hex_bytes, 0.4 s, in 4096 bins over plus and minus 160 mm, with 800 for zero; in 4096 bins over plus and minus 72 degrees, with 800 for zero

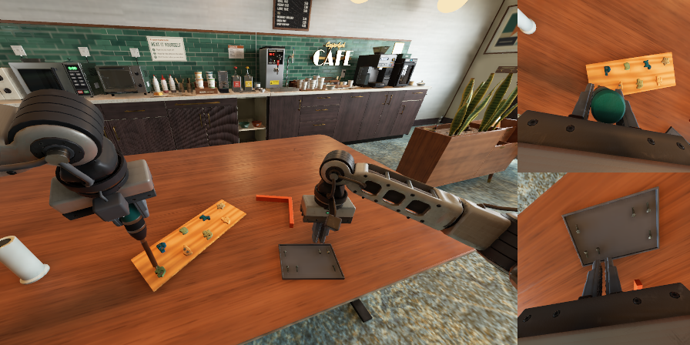R 158 389 324, -2 100 -1, -100 -2 2, 7. L -246 247 258, -21 91 35, 86 0 51, 32. Base. Head -10 31. Camera 437, 0 51 86, 100 0 0

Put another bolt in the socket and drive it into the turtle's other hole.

7FA7B68C980D7F07E7EC1800800800800800800CB8800800800800800
